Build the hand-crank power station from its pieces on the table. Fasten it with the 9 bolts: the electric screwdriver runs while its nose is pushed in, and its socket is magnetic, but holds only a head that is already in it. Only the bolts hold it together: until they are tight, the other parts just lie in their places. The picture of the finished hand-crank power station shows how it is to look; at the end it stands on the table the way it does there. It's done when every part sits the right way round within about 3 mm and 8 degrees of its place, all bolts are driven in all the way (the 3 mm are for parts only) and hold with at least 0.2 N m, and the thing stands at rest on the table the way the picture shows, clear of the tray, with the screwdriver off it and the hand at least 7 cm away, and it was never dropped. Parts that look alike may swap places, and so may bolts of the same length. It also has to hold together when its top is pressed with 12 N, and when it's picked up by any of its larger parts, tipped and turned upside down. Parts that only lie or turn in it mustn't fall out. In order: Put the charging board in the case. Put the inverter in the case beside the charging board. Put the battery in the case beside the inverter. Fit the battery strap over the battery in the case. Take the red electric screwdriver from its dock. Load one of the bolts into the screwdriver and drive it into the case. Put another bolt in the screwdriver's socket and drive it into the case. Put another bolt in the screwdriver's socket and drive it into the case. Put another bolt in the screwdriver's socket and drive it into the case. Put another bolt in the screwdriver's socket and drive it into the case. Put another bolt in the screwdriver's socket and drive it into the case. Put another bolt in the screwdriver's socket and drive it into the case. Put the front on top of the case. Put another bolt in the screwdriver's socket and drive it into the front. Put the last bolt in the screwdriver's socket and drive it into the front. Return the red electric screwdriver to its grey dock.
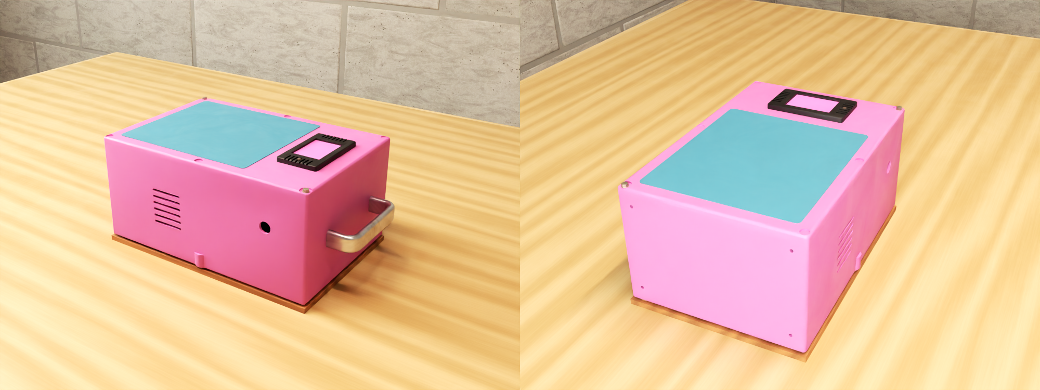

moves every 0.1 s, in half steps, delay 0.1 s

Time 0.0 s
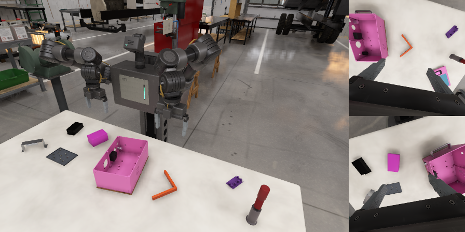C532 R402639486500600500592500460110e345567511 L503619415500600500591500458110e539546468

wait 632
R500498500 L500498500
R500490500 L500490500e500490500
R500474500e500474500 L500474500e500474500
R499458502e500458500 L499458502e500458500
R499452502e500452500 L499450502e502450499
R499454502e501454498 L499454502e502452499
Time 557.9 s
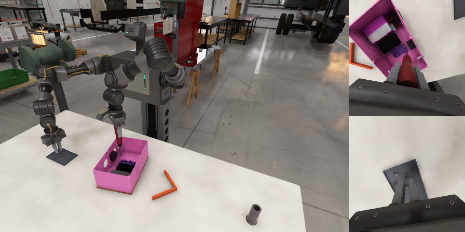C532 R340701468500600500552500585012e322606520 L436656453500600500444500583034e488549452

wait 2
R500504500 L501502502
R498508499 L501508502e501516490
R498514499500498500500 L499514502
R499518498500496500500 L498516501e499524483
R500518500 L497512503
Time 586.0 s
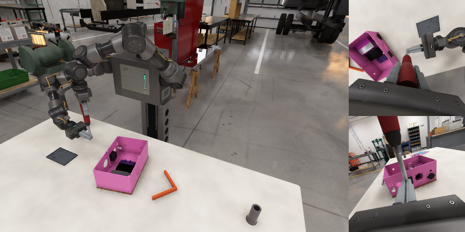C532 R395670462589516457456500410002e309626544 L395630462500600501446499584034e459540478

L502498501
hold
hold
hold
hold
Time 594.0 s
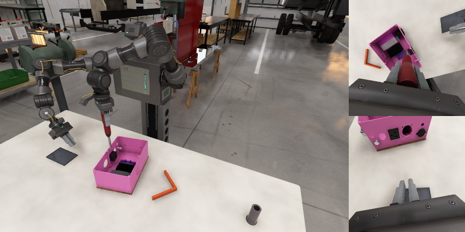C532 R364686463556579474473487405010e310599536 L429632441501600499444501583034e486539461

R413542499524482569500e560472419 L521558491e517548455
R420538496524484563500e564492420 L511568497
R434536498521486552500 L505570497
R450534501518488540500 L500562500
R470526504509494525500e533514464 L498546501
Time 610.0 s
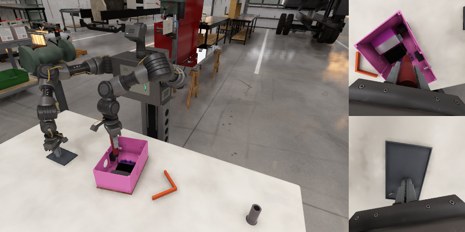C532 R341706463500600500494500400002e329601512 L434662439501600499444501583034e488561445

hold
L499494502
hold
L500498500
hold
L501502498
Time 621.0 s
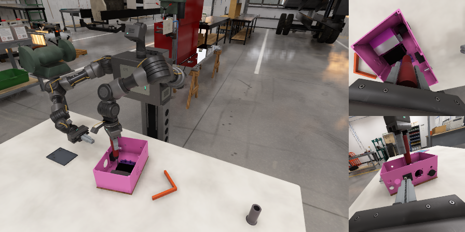C532 R397676461589516457456499410002e312638547 L434665439502600499444502583034e487564444

hold
hold
hold
hold
hold
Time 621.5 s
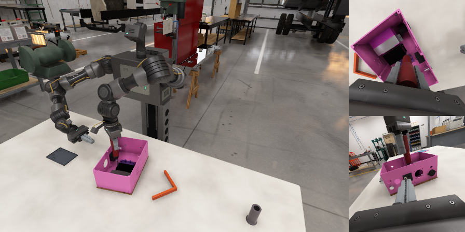C532 R397676461589516457456499410002e312638547 L434665439501600499444502583034e487564444

hold
hold
hold
hold
L500506500
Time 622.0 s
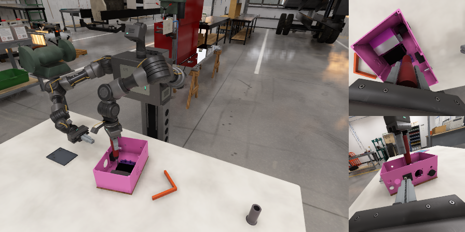C532 R397676461589516457456499410002e312638547 L434665439501600499444502583034e487564444

hold
L502506501
hold
hold
L500506500
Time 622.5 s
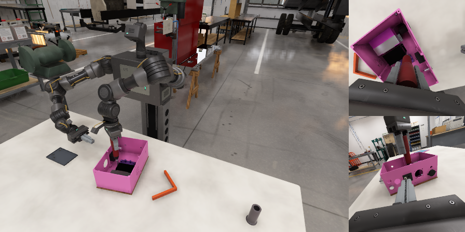C532 R397676461589516457456499410002e312638547 L434665439501600499444502583034e487564443

hold
hold
hold
hold
hold
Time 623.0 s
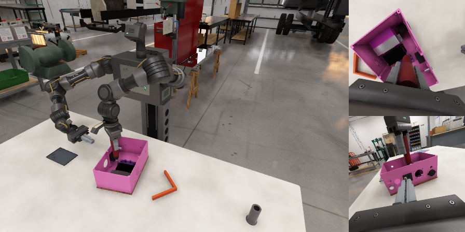C532 R397676461589516457456499410002e312638547 L434665439501600499444502583034e487564443

hold
L499506502
hold
hold
hold
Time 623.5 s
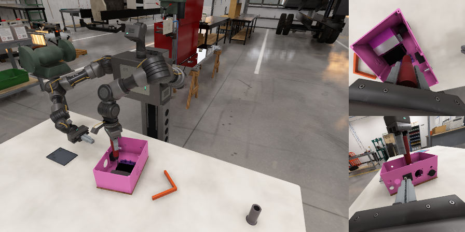C532 R397676461589516457456499410002e312638547 L434666439502600499444502583034e487564443

hold
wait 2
L499506502
hold
L500508500
hold
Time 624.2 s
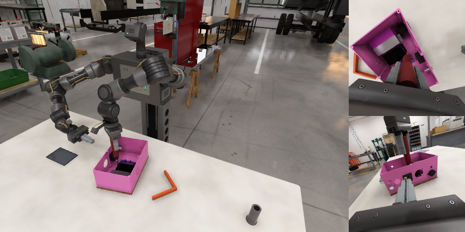C532 R397676461589516457456499410002e312638547 L434666439502600498444502583034e487564443

hold
hold
hold
hold
L499506502
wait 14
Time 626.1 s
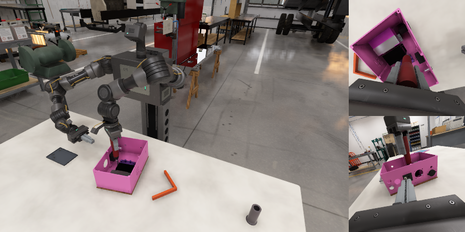C532 R397676461589516457456499410002e312638547 L434666439502600498444502583034e487564443

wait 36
L500504500
L498502499
L498496501
L498488501
L498474501
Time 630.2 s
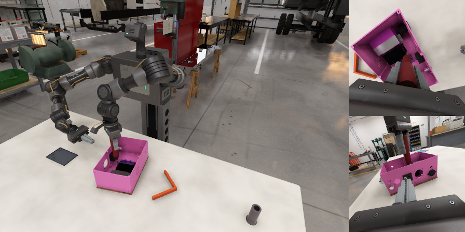C532 R397676461589516457456500410002e312638547 L434665439502600499444502583034e487564444

L499456502501500502500
L499436504
L499422504
L498410501e511444534
L497406503
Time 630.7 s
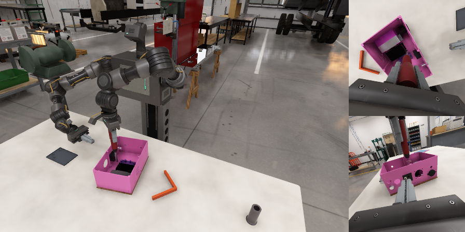C532 R397676461589516457456500410002e312638547 L434651439501600499444501583034e490556447

L494410507500492500500
L489418509500482500500
L475436514500460500500
L460458518500438500500
L449476525500420500500
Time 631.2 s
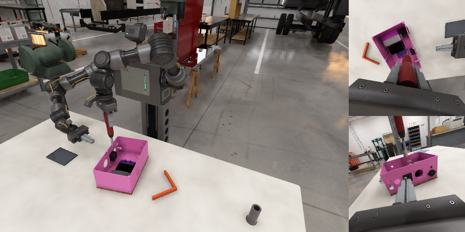C532 R397676461589516457456499410002e312638547 L430631442501600500428501570034e491545455

L445486532500412500500e451506511
L445492534499404502500
L443494532499396502500e447504520
L441494533499392502500e444498530
L438490537499396502500e443496534
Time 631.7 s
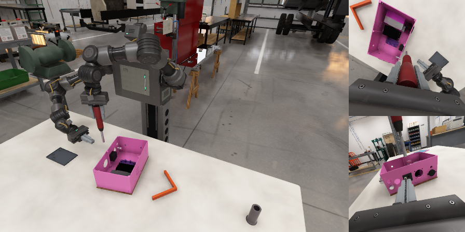C532 R397676461589516457456500410002e312638547 L416628450501600500400501491034e478547458

L437490539499396502500e441502531
L436492536500394500500e438506535
L443496534502402501500e444504538
L450500532501416502500
L464504523499440502500
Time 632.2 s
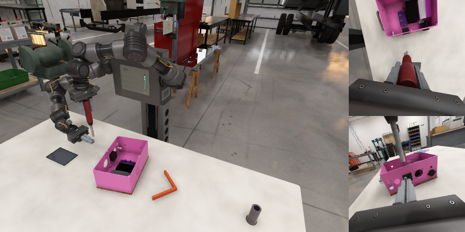C532 R396676461589516457456500410002e312638547 L399627460500600501446501416034e462547468

L480506513500462500500
L492510506500480500500
L499512502
L502510501
L502506501
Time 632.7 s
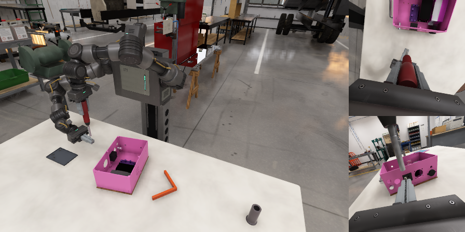C532 R396676461589516457456500410002e312638547 L395629462500600500469500405034e457551469

hold
hold
hold
L502498501
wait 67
R500496500
R498492501
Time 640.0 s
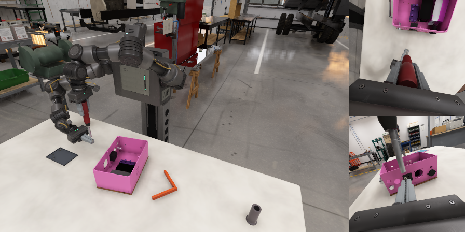C532 R396676461589516457456500410002e312638547 L395630462500600500469500405034e458551468

R496488501
R493484502
R495482503
R498484501
R500488500
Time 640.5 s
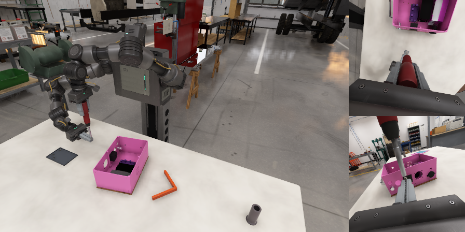C532 R395673462589516457456500410002e311636548 L395630462500600500469500405034e458551468

L500498500
R499496502
hold
hold
R500496500
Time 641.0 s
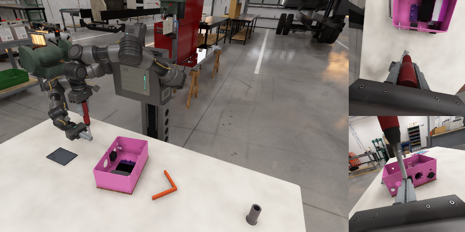C532 R395672462589516457456500410002e310635548 L395630462500600500469500405034e457552468

hold
R499498502
R499498504
R498498501
R498500499
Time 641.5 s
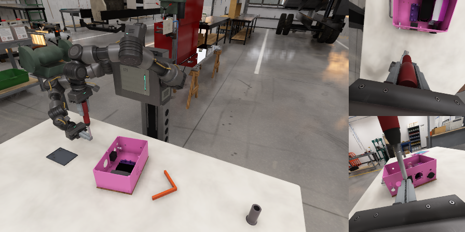C532 R395671462589516457456500410002e310635549 L395630462499600501469500405034e458552468

R501500496
R503500497
R506498502
hold
R500498506
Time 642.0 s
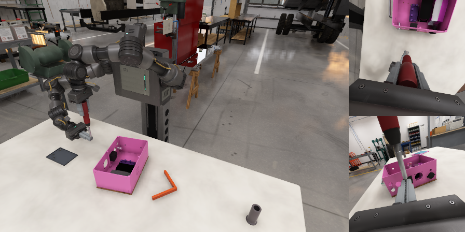C532 R395671462589516457456500410002e310635548 L395630462500600500469500405034e457551468

R497496503 L499498502499504502500e503494503
R496496499 L502498501499512502500
R499496496 L502498501498522499500
R503498497 L502500501499534498500
R504498501 L501500502501544498500
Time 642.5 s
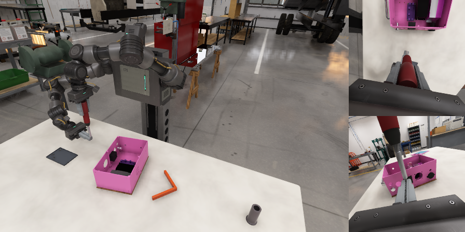C532 R395671461589516457457500410002e310635549 L395630462499600500458500409034e458550468

L501498502500550500500
L501498502500556500500
L503498503500558500500
L504498501500556500500e503484513
R500500500 L502498501500556500500
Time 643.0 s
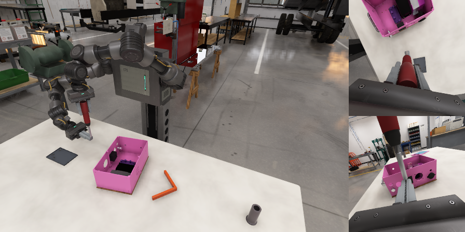C532 R395671462589516457456500410002e310635549 L396630462499600500421499439034e458548471

L502496501501556498500
L502496501501558498500
L503496503501558498500
L503496503500556500500
L504496501500556500500
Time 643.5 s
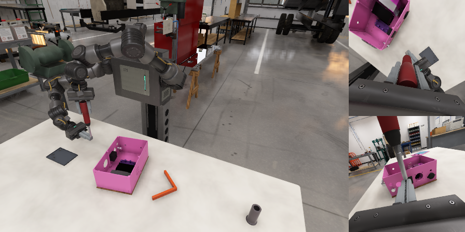C532 R395671462589515457457499410001e310635548 L396630462499600500401499487034e459545473

R500500500 L502496501501558498500
L502496501501558498500
R500498500 L500496500501558498500e496484522
L502498501501556498500
L501498502499556498500e497494510
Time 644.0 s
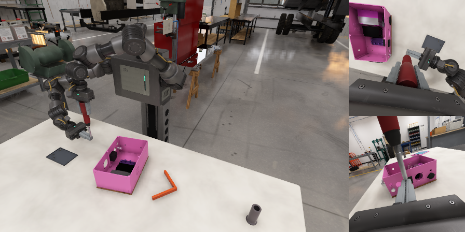C532 R395671462589516457456500410001e310635549 L396630462499600500408499538034e460542476

L501498502500556500500
L500500500501558498500
L501500498501556498500e499504498
L502498501500552500500
L502498501500534500500
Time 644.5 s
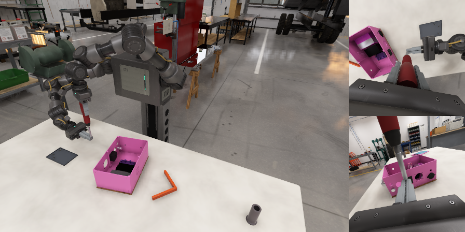C532 R395671462589516457456500410002e310635548 L395630462500600500438500579034e459541478

L502498501500510500500
L502498501500496500500
hold
hold
hold
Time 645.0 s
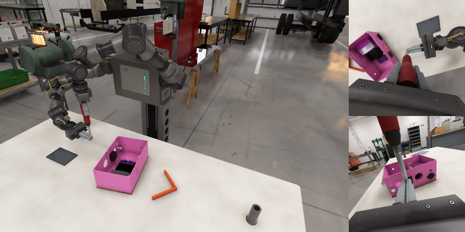C532 R395671462589516457456500410002e310635548 L396630461499600500445500583034e459541477

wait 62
R500498500
R500496500
R499496502500500500514
R499496502500500500510
hold
hold
hold
hold
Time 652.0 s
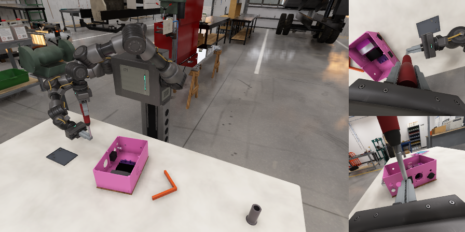C532 R395670462589516457456500410002e310634549 L396630461499600500445499583034e460541477

hold
hold
hold
hold
R499500502
R495500503
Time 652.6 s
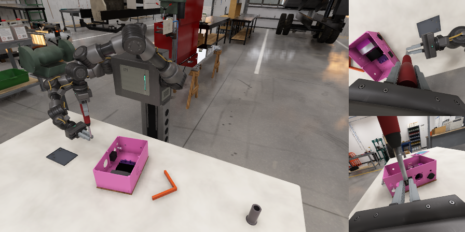C532 R395670462589516457456500410012e310634549 L396630461500600500445500583034e459541477

R493500504
R486502506499500502500 L510498494
R477504508499500504503 L521498485
R465512507500502516500 L535498472
R455520504502502532500 L547496459
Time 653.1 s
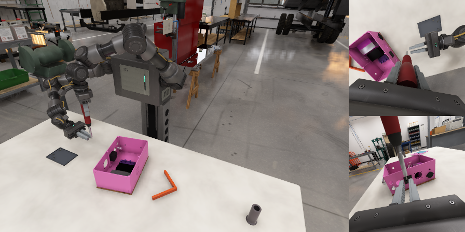C532 R392671463589517457456499410012e309633551 L398630460500600500445500583034e461541476

R444530501505502549496 L561496446501500498500
R430538499507502564500 L572494435e552498463
R426540498507500571500 L575496432e559506452
R426538498509498571500 L577498432498498499500e562510449
R424538497513496574500 L575504434e560516450
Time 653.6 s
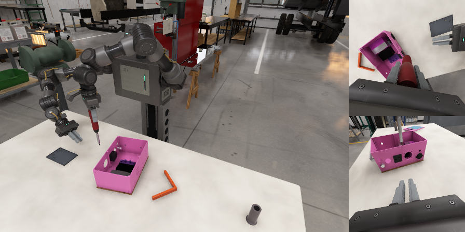C532 R376679463571555457459482410011e305618550 L413630446500600500445500583034e474540467

R416538495516494577500 L572512437499500498500e555524451
R413540499518490578500 L556524447e542532454
R412540504522488579500 L540536461
R411538506525488575500 L524556480
R413532505526488570500e569458407 L513572491
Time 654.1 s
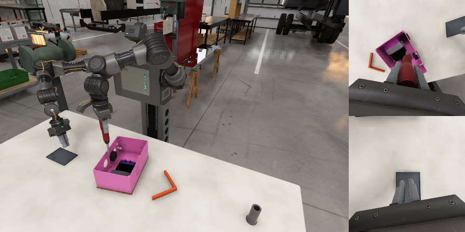C532 R354689463523593471481474405011e312600534 L429635431501600500444501583034e486546455

R416530504529488568500 L506574500
R420526503529488566500 L502564499e501548467
R435524503526490555500 L500548500
R451524503522494541500 L500536500
R472522503514496525500 L499520502
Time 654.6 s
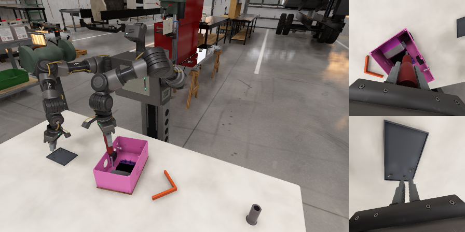C532 R333696464469595493502493400011e331595512 L431653430501600499444501583034e486558447

R489516503505498512500 L498506501
R498512501 L499500502
R499508502 L499500502
R502504501
R502502501
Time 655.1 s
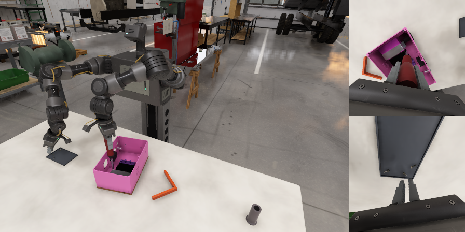C532 R329700464458591498504500400011e336598507 L431656430501600499444501583034e486560446

hold
hold
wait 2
R500500500502500501500
hold
R501498502500500500500
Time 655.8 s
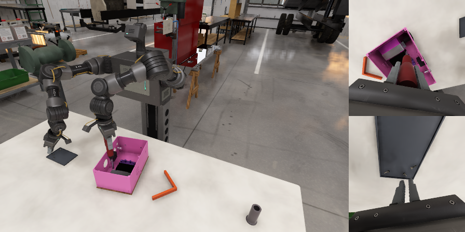C532 R329700464458591498504500400011e337599506 L431656430501600499444501583034e486560446

R501498502
hold
hold
R500500500
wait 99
R500504500 L502500501
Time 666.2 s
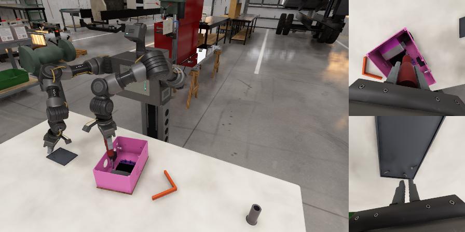C532 R329700464458591498504500400011e337599506 L431656430501600499444501583034e486560446

R498510501 L504506501
R498514501 L506514500
R498516501500498500500 L508518500
R498516499 L506516500
R500512500 L504510499
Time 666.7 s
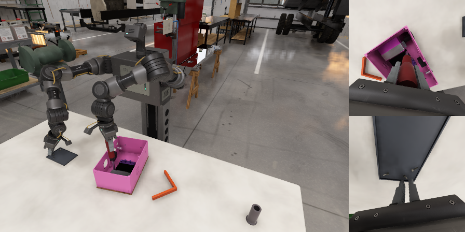C532 R329703464458591498505500400011e337601506 L432659430501600499444501583034e486562445

R500508500 L502506501
R499506502
R501504502 L499500502
L499500502
L499500502
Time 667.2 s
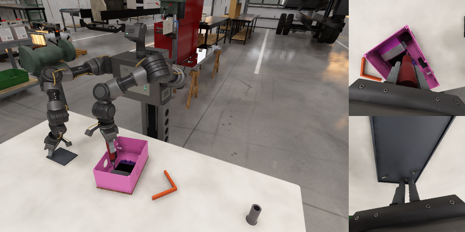C532 R329705464458591498505500400011e337602506 L432661429501600499444501583034e486563444

R502500501500500500489 L499500502
L499500502
R500500500 L500500500
L500500500
L500500500
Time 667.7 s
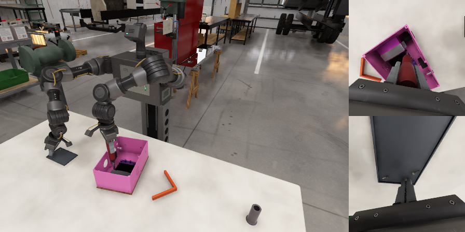C532 R329705464458591498505500400002e337603506 L432662430501600499444501583034e486563444

R499498502 L500502500
R499494502
R504488499500506500500 L501504498
R509486498500514500500
R511492497500520500500
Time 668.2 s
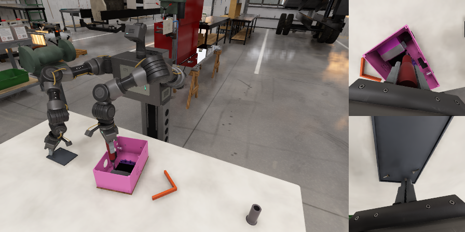C532 R329704465458591499502500400002e337602506 L432662430501600500444501583034e486564444

R513500497500522500500
R509506498500516500500
R502510499 L500502500
R498510499
R498506499
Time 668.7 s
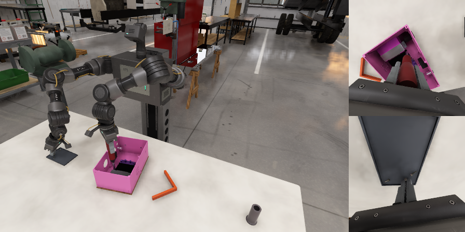C532 R331705464459591504489500401002e340604503 L432662430501600500444501583034e486564444

R501502498
R501502498500500500514
R501502498500500500508
hold
R500500500
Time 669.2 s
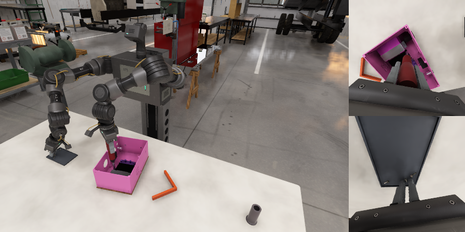C532 R331705464459591504490500401010e341605503 L432662430501600500444501583034e486564444

hold
R500500500501500498500
R500500500499500496500
R500502500498500485500
R500502500497500474500
R500504500496500463500
R501504498495500459500
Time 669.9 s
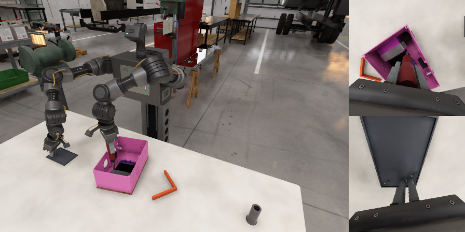C532 R331706464468595503489500401010e336604507 L432662430501600500444501583034e486564444

R501504498496500462500
R502502501497500466500
R502502501496500476500
R500502500497500487500
hold
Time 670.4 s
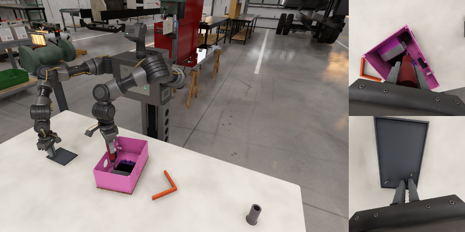C532 R331706464498600500489500401010e326605516 L432662430501600500444501583034e486564444

R500502500501500498490
hold
hold
hold
hold
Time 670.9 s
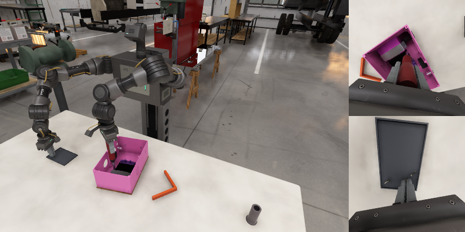C532 R332706464501600500490500401002e325605516 L432662430501600500444501583034e486564444

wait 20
L501500498
L501498498
L501496498
L500494500
hold
